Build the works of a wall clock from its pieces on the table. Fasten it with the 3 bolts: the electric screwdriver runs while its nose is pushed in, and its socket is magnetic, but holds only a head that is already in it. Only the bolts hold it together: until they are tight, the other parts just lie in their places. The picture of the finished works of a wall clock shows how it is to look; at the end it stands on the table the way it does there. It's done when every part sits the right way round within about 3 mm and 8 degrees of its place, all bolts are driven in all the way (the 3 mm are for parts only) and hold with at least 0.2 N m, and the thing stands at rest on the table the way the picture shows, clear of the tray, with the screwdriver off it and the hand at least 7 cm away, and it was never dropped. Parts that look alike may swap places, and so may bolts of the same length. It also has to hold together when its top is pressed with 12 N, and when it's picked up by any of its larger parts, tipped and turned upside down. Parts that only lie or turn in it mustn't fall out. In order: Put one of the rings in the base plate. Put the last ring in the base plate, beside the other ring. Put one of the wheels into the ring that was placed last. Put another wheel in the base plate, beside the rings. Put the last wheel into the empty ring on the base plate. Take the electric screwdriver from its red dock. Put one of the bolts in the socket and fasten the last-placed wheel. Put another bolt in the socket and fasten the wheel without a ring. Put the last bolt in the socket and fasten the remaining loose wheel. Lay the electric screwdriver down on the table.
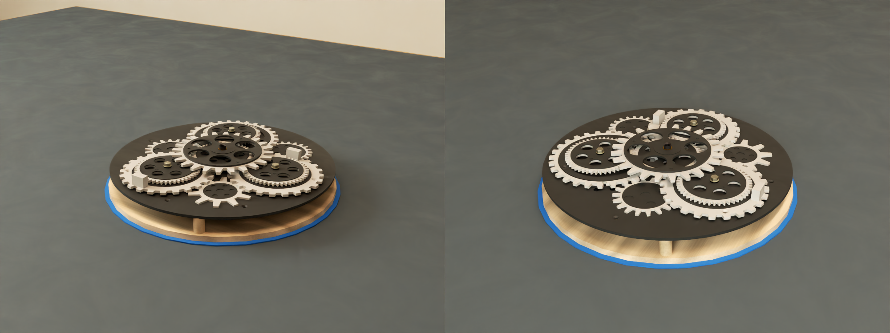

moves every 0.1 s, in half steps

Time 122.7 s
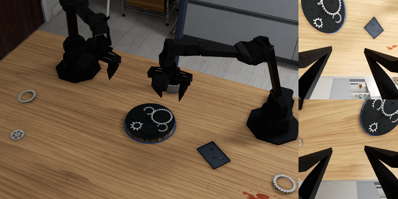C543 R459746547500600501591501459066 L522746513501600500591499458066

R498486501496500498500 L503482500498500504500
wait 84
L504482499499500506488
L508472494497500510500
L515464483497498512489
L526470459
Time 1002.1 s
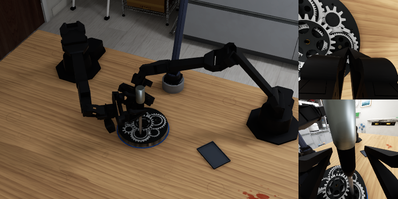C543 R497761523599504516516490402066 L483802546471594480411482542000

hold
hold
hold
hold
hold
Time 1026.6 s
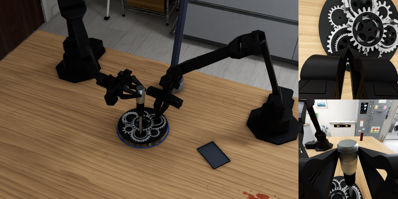C543 R494747522586508450451488413034 L512802541475594478409485540000

hold
hold
hold
hold
hold
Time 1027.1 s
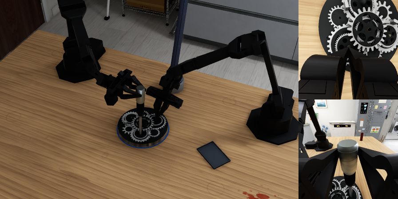C543 R494747522586508450451489413034 L512802541475594478409485540000

hold
hold
hold
hold
hold
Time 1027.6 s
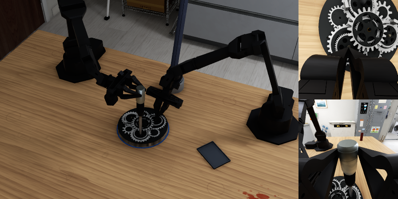C543 R494747522586508450451489413034 L512802541475594478409485540000

hold
hold
hold
hold
hold
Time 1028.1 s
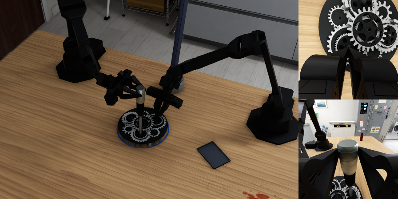C543 R494747522586508450451488413034 L512802541475594478409485540000

hold
hold
hold
hold
hold
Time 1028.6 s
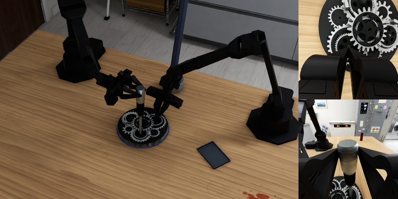C543 R494747522586508450451489413034 L512802541475594478409485540000

hold
hold
hold
hold
hold
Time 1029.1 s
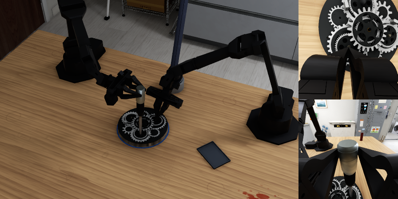C543 R494747522586508450451489413034 L512802541475594478409485540000

hold
hold
hold
hold
hold
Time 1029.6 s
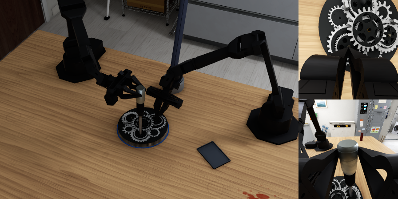C543 R494747522586508450451489413034 L512802541475594478409485540000

hold
hold
L524550504
hold
L525552503
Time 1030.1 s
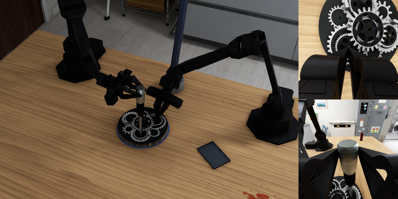C543 R494747522586508450451489413034 L512802541475594478409485540000

L525554503500498484500
hold
hold
L525556503
L527556504502498483500
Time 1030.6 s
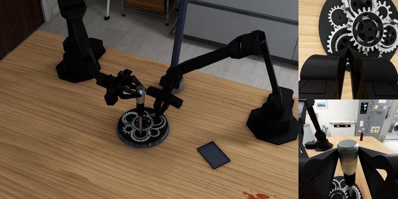C543 R494747522586508450451488413034 L512802541475594478409485540000

L527558504
hold
L528556503
hold
hold
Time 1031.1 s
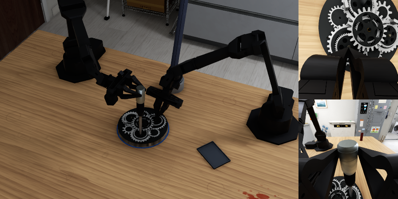C543 R494747522586508450451489413034 L512802541475594478409486540000

hold
hold
hold
hold
hold
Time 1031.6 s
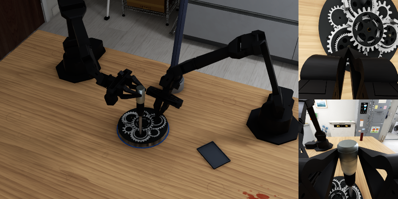C543 R494747522586508450451489413034 L512802541475594478410486540000

hold
hold
R494452502
R493452501
R492450499
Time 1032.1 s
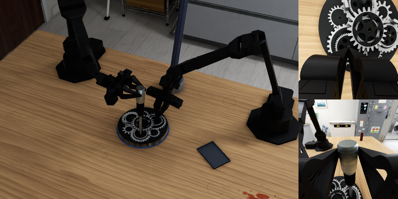C543 R494747522586508450451489413034 L512802541475594478410486540000

R490450497492500493500
R488450494
R484450490494500492500
R483450485495502491500
R482450481495502491500
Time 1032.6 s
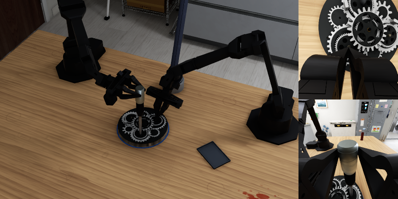C543 R494747522587509451452490413034 L512802541475594478410486540000

R483450478495504491500
R480450478495504491500
R480450478
R478450479494506489500
hold
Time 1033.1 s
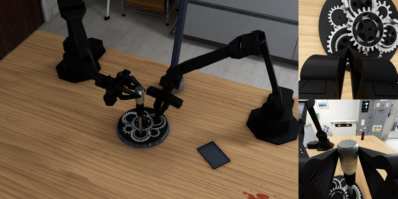C543 R494746521588509453453491412034 L512802541475594478410486540000

R478452479494506489500
hold
hold
hold
hold
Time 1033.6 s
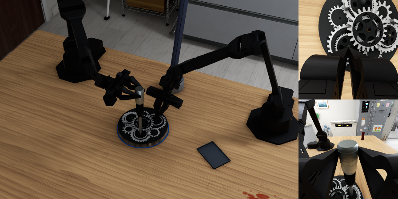C543 R494746521588509453454491412034 L512802541475594478410486540000

hold
hold
hold
hold
hold
